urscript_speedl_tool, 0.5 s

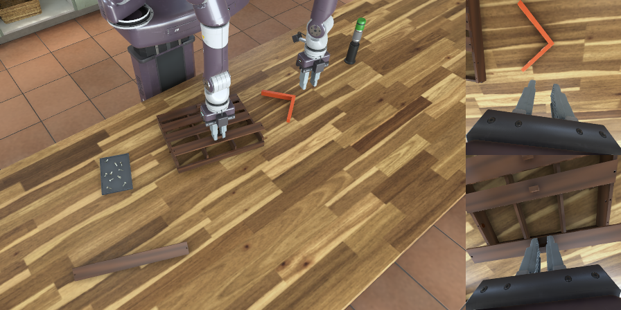R -37 921 841, 0 100 0, 92 0 38, 17. L 268 871 1034, 0 100 0, 92 0 40, 32. Base. Camera 1022, 1 77 63, 100 -1 0

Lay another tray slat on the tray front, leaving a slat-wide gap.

speedl(in_tool([0.001, 0.003, 0.000, 0.01, 0.00, -0.01]), a=5) # right
rq_move(255) # right
speedl(in_tool([0.000, -0.001, 0.000, 0.00, 0.00, 0.00]), a=5) # left
rq_move(169) # left
set_base([0.000, 0.000, 0.000])
